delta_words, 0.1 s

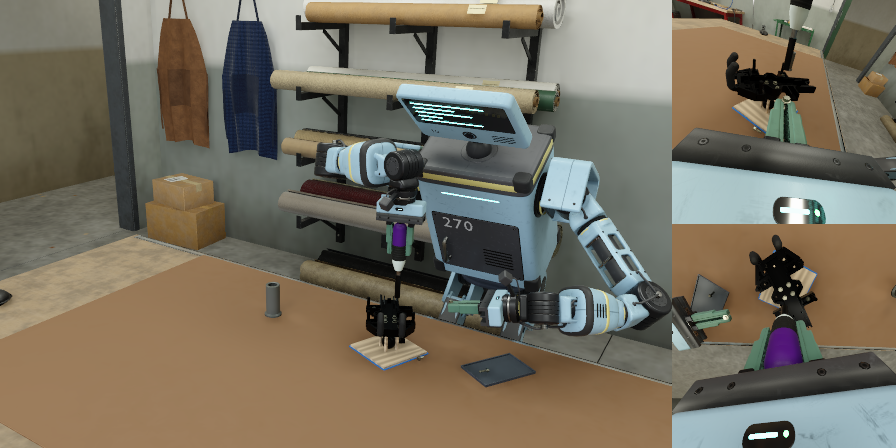R 162 556 1497, -1 100 -2, -95 0 31, 34. L 294 682 1444, -91 18 39, 39 0 92, 4. Base. Camera 822, 0 31 95, 100 -2 0

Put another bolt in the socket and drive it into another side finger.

R right 48 up 11 near 21 tipaway 0 close 34 L right 0 tipaway 0 close 4 B500500500
